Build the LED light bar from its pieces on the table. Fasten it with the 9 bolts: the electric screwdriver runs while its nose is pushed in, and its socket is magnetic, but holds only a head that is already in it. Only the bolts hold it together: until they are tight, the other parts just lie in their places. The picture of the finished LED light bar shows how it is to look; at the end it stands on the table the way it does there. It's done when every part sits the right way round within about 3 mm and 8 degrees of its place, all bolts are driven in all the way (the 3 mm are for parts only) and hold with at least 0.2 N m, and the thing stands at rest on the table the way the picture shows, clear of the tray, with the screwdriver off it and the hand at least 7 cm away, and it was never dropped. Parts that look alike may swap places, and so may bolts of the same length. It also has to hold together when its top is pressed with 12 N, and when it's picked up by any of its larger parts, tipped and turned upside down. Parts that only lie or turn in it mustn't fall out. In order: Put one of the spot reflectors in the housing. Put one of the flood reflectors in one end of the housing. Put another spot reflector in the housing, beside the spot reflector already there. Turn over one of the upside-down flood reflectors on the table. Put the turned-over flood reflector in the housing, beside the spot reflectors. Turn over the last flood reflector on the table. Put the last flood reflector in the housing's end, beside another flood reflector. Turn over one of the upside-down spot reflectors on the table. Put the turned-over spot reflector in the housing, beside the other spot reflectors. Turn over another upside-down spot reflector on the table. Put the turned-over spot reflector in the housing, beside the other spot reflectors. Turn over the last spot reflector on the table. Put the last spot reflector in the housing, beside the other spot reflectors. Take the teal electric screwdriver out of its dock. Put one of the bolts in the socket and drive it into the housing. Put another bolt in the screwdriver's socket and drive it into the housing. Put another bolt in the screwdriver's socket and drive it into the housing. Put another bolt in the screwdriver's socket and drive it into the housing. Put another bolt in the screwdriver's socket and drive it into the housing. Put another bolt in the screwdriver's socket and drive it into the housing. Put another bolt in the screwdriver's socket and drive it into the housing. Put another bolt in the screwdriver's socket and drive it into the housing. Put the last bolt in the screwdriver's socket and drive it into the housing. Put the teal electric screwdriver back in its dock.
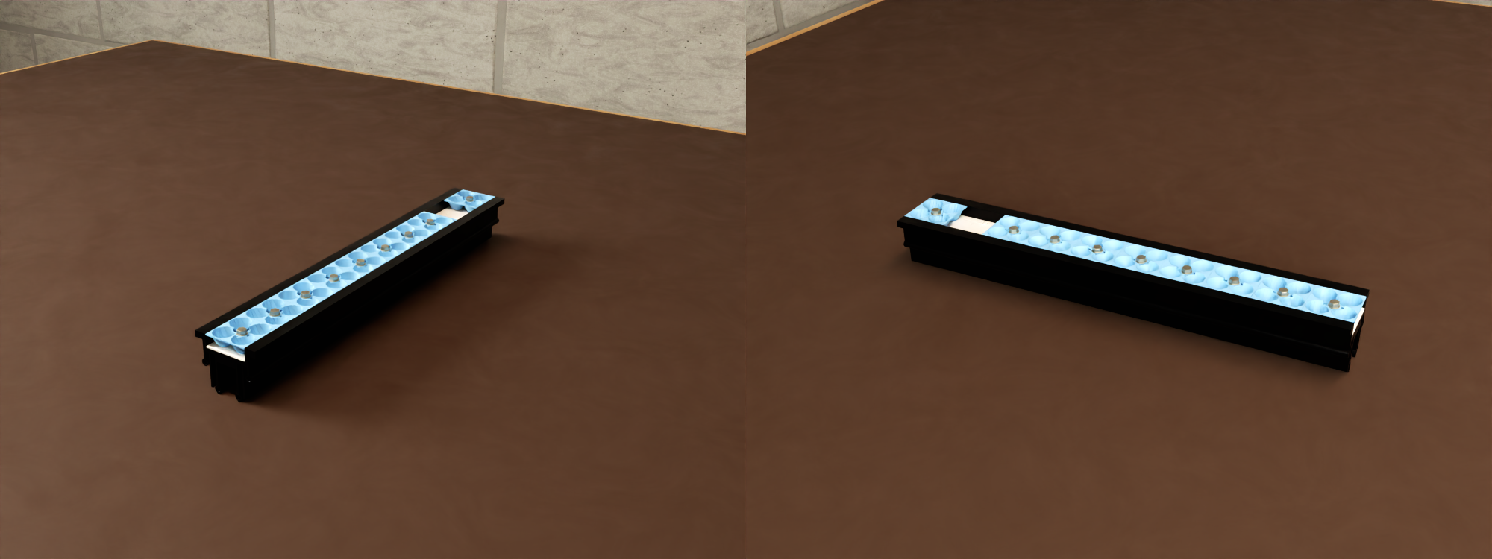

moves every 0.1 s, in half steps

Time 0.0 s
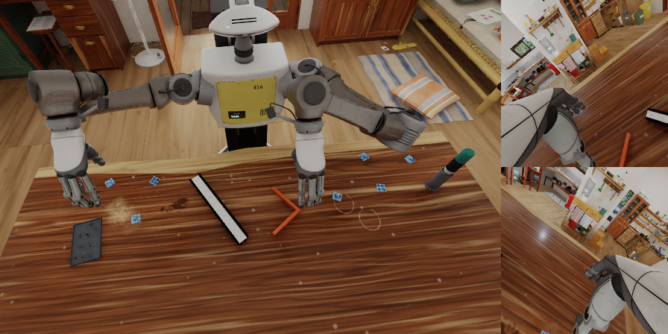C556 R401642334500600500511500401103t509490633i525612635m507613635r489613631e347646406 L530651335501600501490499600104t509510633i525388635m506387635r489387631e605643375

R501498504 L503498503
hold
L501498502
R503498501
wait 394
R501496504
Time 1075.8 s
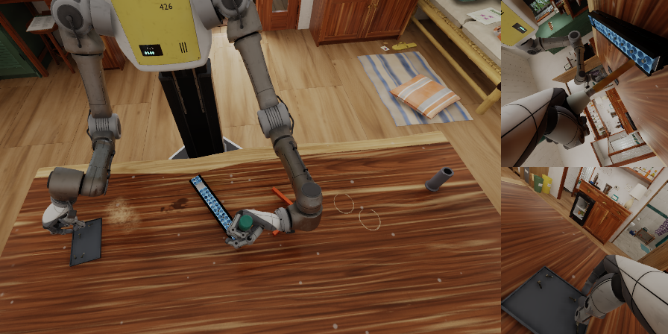C556 R348710327509599495407507465000t518539622i519562624m507547580r489544571e356685422 L482674300437508423577517439000t522436616i521460573m506461573r490463566e517664407

L482484541472502479500
L483490533478502484500m499490491
L488492521486500490500
L493494511494500494500
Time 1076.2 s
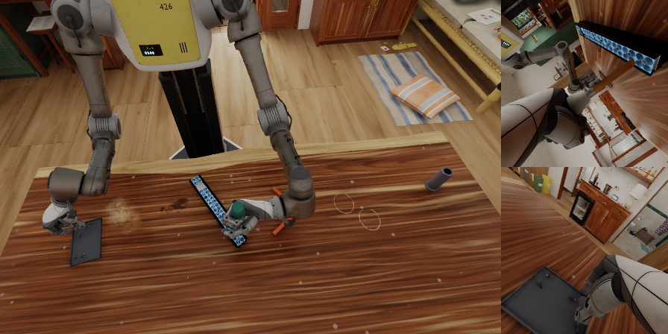C556 R348710327509599495407507465000t518539622i519562624m507547580r489544571e356685422 L479672307438503422578497438000t522436616i521460573m506461573r490463566e517670415

hold
L499498503
hold
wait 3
Lm500490491
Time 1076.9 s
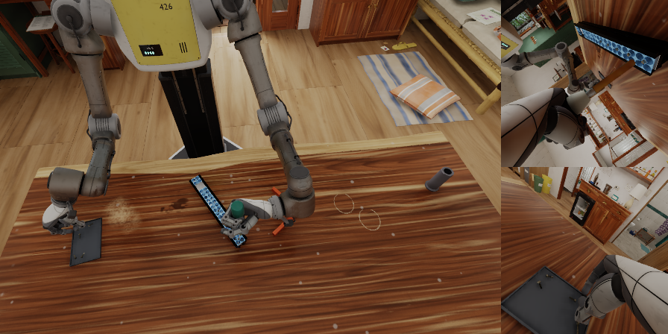C556 R348710327509599495407507465000t518539622i519562624m507547580r489544571e356685422 L479672307438503422578496437000t522436616i522460573m506461573r490463566e517670415

Li501494489r499492492
hold
hold
hold
hold
hold
hold
Lm501490492
hold
hold
Lr499492493
hold
hold
Lm500490491
hold
Lm499490491
hold
Lr500492493
Li500493489
hold
hold
hold
hold
hold
hold
Lr499492493
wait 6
Lm500490492
hold
Lr499492494
hold
hold
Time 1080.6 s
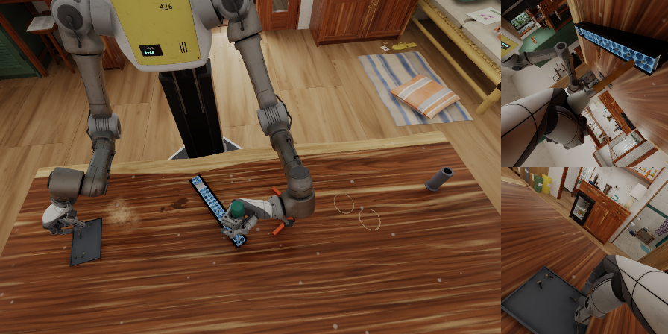C556 R348710327509599495407507465000t518539622i519562624m507547580r489544571e356685422 L479672307438503422578496437000t522436616i522460573m506460573r490463566e517670415

Lr499492493
hold
hold
Lm501490491
hold
hold
Lm500490491
hold
hold
hold
hold
Li501494488
hold
hold
hold
hold
Lm499490491
Lr500492492
hold
hold
Lm500490491
Lr499492493
hold
hold
hold
hold
hold
hold
hold
Li500493489
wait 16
Lm501490492
hold
hold
hold
Lr499492494
hold
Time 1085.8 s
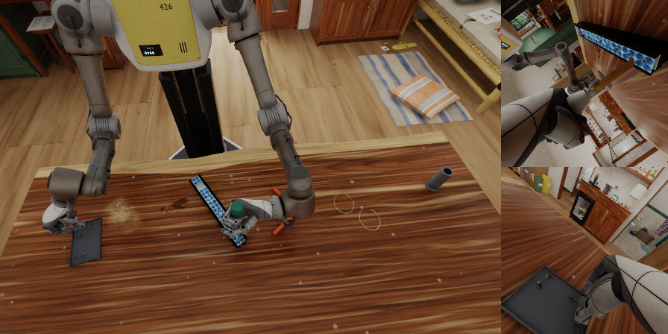C556 R348710327509599495407507465000t518539622i519562624m507547580r489544571e356685422 L479672307438503422578496437000t522436616i521459573m506460573r490463566e517670415

Lm500490491
Lr499492493
Lm499490491
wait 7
Li501494488
hold
hold
Lm500490491
hold
hold
hold
hold
hold
hold
Lr500492492
hold
hold
hold
Lr499492493
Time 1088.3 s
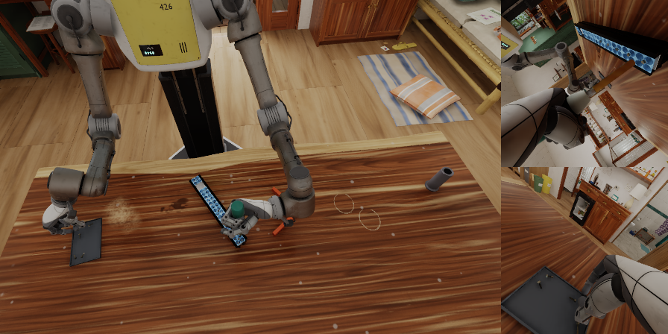C556 R348710327509599495407507465000t518539622i519562624m507547580r489544571e356685422 L479672307438503422578496437000t522436616i521460573m506461573r490463566e517670415

hold
hold
hold
hold
hold
Li500493489m501490491
hold
hold
hold
Lm500490491
hold
hold
hold
hold
Lm499490492
hold
hold
hold
hold
Lm500490491
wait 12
Lr499492494
hold
Li501494488
Lr499492493
hold
hold
hold
hold
hold
hold
hold
hold
hold
Lm501490491
hold
hold
hold
Li500493489m500490491
R500498500500502500500
R502504499499506498500
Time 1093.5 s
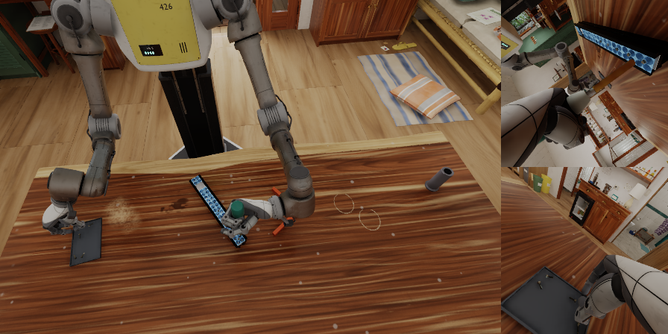C556 R348710327509599495406507466000t518539622i519562624m507547580r489544571e356685422 L479672307438503422578496437000t522436616i521459573m506461573r490463566e517670415

R503512495499510498500
R505520490498516501500
R507524487498520501500
R506522492500516500500 Lm499490491
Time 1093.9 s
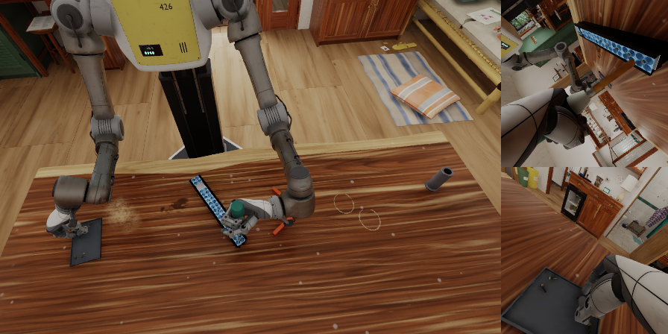C556 R349715324509599493403507477000t518539622i519562624m507547580r489544571e360684420 L479672307438503422578496438000t522436616i521459573m506461573r490463566e517670415

R503516497500508500500
R500510500e496500495
R499506503
Lr500492492
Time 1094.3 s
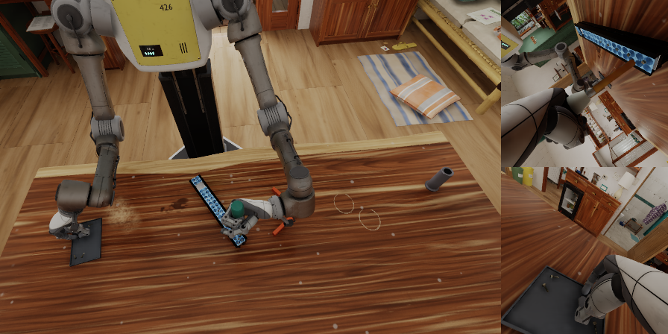C556 R349718324509599493403507479000t518539622i519562623m507547580r489544571e360684419 L479672307438503422578496437000t522436616i521460573m506461573r490463566e517670415

hold
hold
hold
Lm500490491
hold
Lr499492493
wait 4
R500500500t500503500i500498500 Li501494488
Rt501504500i501496500
Rt501504500
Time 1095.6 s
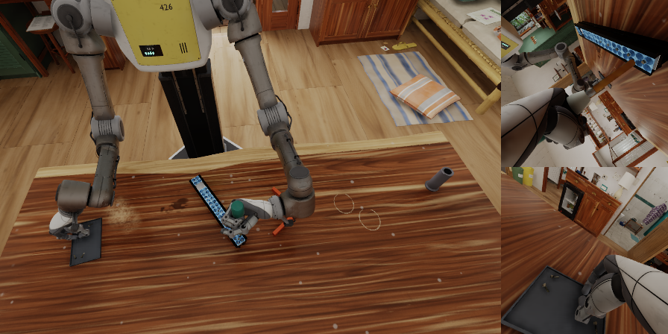C556 R349718324509599493403507479000t518542622i519560623m507547580r489544571e360684419 L479672307438503422578496437000t522436616i522460573m506461573r490463566e517670415

R499498503t501504500i501496500
Rt500501500i500499500
R499500503t500504499i500497499m500500498r500500498 Lm501490492
Ri500496498m500500496r500500497
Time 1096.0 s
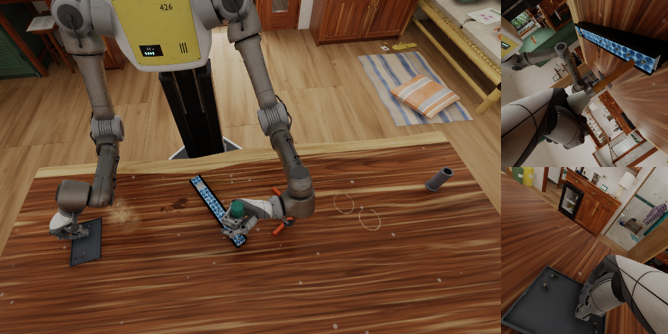C556 R349718324509599493403507479000t519544622i520557623m507547579r489544570e360684419 L479672307438503422578496437000t522436616i522460573m506461573r490463566e517670415

Rr500500497
Rt500504499m500500497r500500497
Rm500500497r500500497
Rm500500497r500500497 Lm500490491
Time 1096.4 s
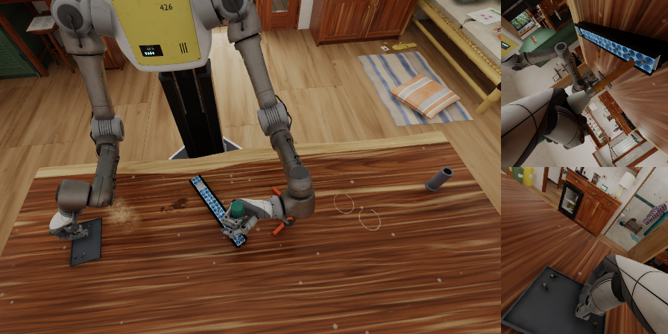C556 R349718324509599493403507479000t519545622i520557623m507547574r489544566e360684419 L479672307438503422578496437000t522436616i522460573m506461573r490463566e517670415

Rm500500497r500501497 Li500493489
Rm500501498 Lm499490491
hold
hold
Re579500498
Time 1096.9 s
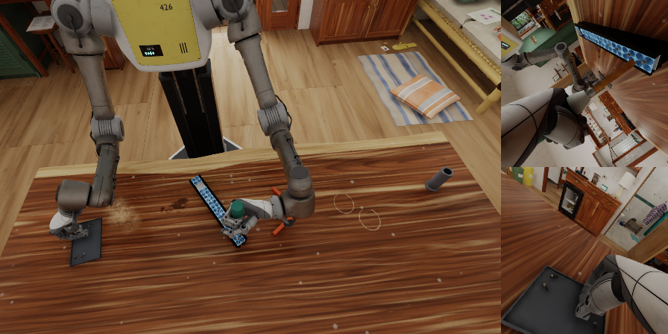C556 R349718324509599493403507479000t519545622i520557623m507548572r489545564e360684419 L479672307438503422578496437000t522436616i521460573m506461573r490463566e517670415

Rt500503498
R506500505500502500500
R499494503
R498486501
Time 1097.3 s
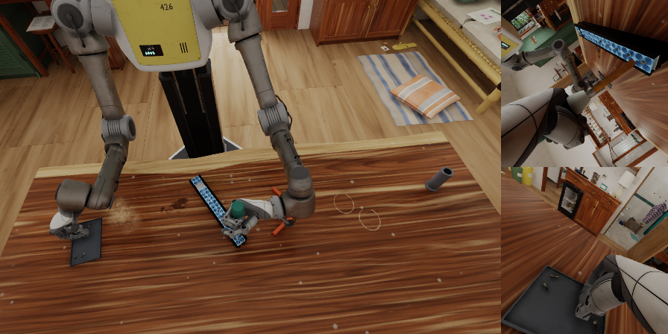C556 R349717324509599493402507479000t519544622i520556623m507548572r489545564e370684419 L479672307438503422578496437000t522436616i521460573m506461573r490463566e517670415

R498482501t500504499
R501484502t500504499
R501490502t500504499
Rt500503499
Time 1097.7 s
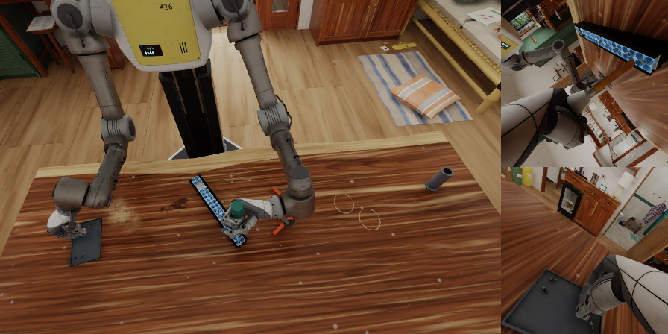C556 R349715324509599492402507480000t519545622i520557623m507548572r489545564e371684418 L479672307438503422578496437000t522436616i521460573m506461573r490463566e517670415

hold
Rt500503498
R499498503t500503498
Rt500503499
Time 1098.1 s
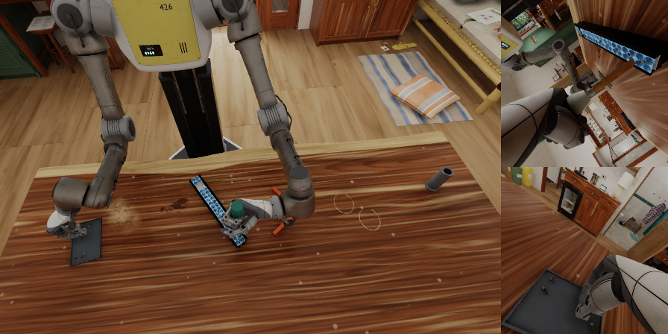C556 R349715324509599492402507480000t519545622i520556623m507548572r489545564e371684418 L479672307438503422578496437000t522436616i521460573m506461573r490463566e517670415

Rt500504499
Rt500504499 Lm500490492
Rt500503498
Rt500503498
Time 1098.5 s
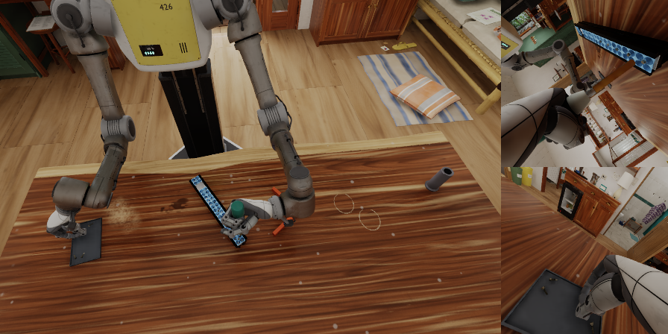C556 R349715324509599492402507480000t519545622i520557623m507548572r489545564e370684418 L479672307438503422578496437000t522436616i521460573m506460573r490463566e517670415

Rt500503498
Rt500504499
Rt500504499
Rt500504499
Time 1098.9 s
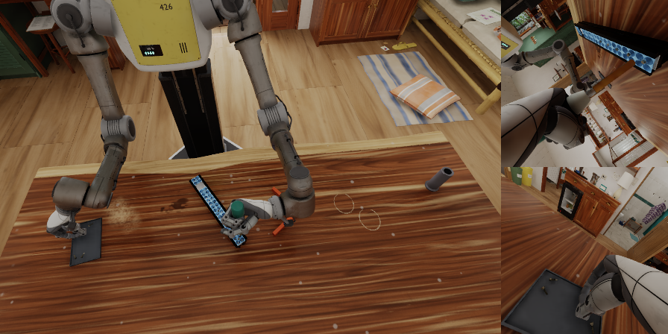C556 R349715324509599492402507480000t519545622i520557623m507548572r489545564e370684418 L479672307438503422578496437000t522436616i521460573m506460573r490463566e517670415

Rt500503498
Rt500503498
Rt500503498 Lm501490491
Rt500504499
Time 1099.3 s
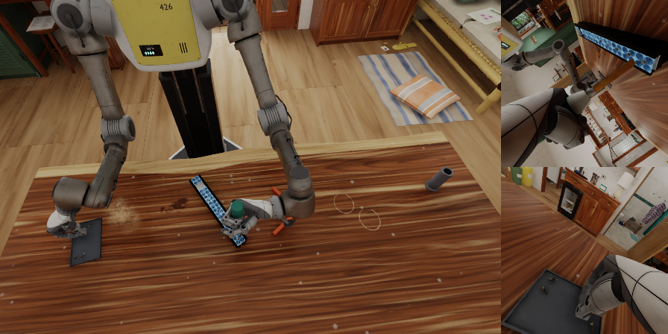C556 R349715324509599492402507480000t519545622i520556623m507548572r489545564e370684418 L479672307438503422578496437000t522436616i521460573m506460573r490463566e517670415

Rt500504499
Rt500504499 Lm500490491
Rt500503498
Rt500503498 Li501494488
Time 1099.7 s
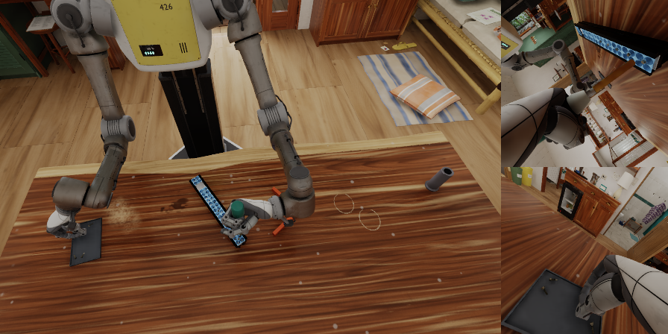C556 R349715324509599492402507480000t519545622i520557623m507548572r489545564e370684418 L479672307438503422578496437000t522436616i521460573m506461573r490463566e517670415

Rt499503498
Rt499504499
Rt499504499
Rt499504498
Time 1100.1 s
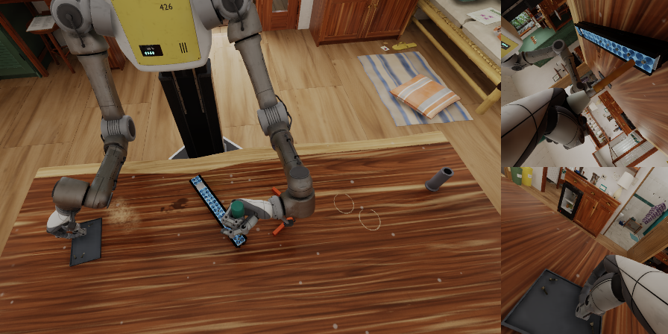C556 R349715324509599492402507480000t519545622i520557623m507548572r489545564e370684418 L479672307438503422578496437000t522436616i522460573m506461573r490463566e517670415

Rt499503498 Lm499490491r499492494
Rt499503498
Rt499504498
Rt499504498
Rt499504498 Lr499492493
Rt499504498
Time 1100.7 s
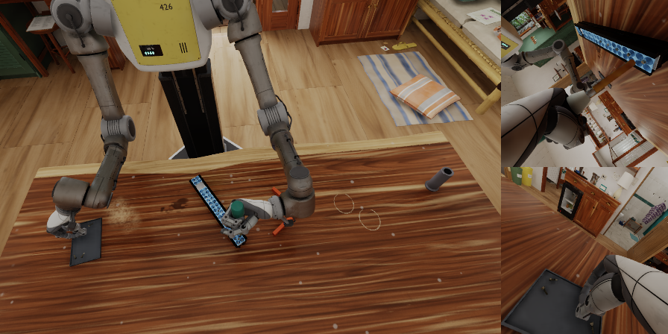C556 R349715324509599492402507480000t519545622i520556623m507548572r489545564e370684418 L479672307438503422578496437000t522436616i522460573m506461573r490463566e517670415

Rt499504499
Rt499504499 Li500493489
Rt499504498
Rt499504498 Lm500490491
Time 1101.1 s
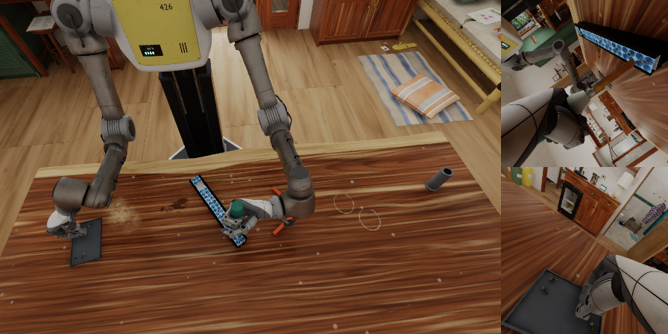C556 R349715324509599492402507480000t519545622i520557623m507548572r489545564e370684418 L479672307438503422578496437000t522436616i521460573m506461573r490463566e517670415

Rt499503498
Rt499504498
Rt499504498
R501498502500498500500t499504498
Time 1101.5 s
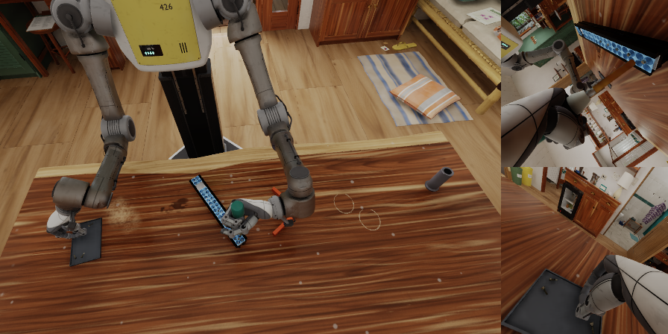C556 R349715324509599493402507479000t519545622i520556623m507548572r489545564e370684418 L479672307438503422578496437000t522436616i521460573m506461573r490463566e517670415

R501496504503494501500t499504498 Lr500492493
R506496505504490501500t499504498
R508496506507486502500t499504498
R511496507508482504500t499504498
